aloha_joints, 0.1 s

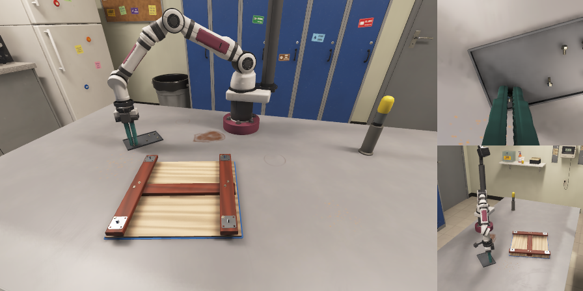R joints 57 55 80 -7 52 -105, 281 -392 16, 7 4 -100, -49 87 0, 6. Camera 867 158 434, -81 -26 -52, -29 96 -2
[0.993, 0.963, 1.403, -0.113, 0.901, -1.834, 0.08]

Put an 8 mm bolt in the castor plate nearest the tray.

[0.992, 0.965, 1.407, -0.110, 0.893, -1.832, 0.26]
